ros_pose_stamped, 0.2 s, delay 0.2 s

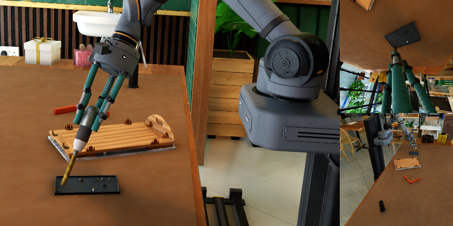R 516 37 147, 32 41 -85, -85 -28 -45, 37. Base. Camera 337 1227 528, -1 -96 -28, -100 -1 6
pose: {position: {x: 0.5164, y: 0.0366, z: 0.1474}, orientation: {x: -0.799, y: 0.536, z: -0.019, w: 0.271}}
gripper: {position: 0.0367}
base: {forward: 0.0000, left: 0.0000, turn_left: 0.000}

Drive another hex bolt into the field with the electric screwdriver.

pose: {position: {x: 0.4917, y: 0.0042, z: 0.1215}, orientation: {x: -0.786, y: 0.469, z: -0.040, w: 0.401}}
gripper: {position: 0.0197}
base: {forward: 0.0000, left: -0.0002, turn_left: 0.000}
